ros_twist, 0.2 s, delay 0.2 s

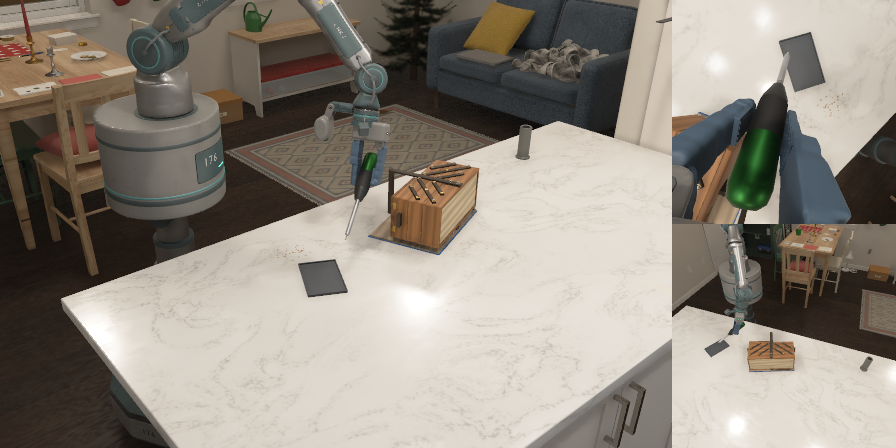R 616 -65 959, -2 -33 -94, -100 3 0, 36. Base. Camera 1124 -1556 1674, -31 83 -47, 94 35 -1

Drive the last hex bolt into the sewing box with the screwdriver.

twist: {linear: {x: 0.101, y: 0.066, z: 0.170}, angular: {x: 0.87, y: -0.04, z: 0.01}}
gripper: {position: 0.000}
cmd_vel: {linear: {x: 0.000, y: 0.000}, angular: {z: 0.00}}
